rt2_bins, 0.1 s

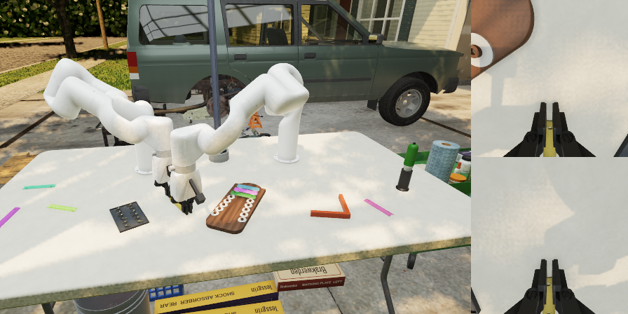R 318 -226 789, 3 2 -100, -46 89 0, 7. L 439 -165 788, -3 -1 -100, 47 -89 0, 8. Camera 1308 -144 1360, -90 16 -41, 17 99 0

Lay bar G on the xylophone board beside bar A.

0 128 129 135 128 128 130 231 128 130 135 128 128 128 229
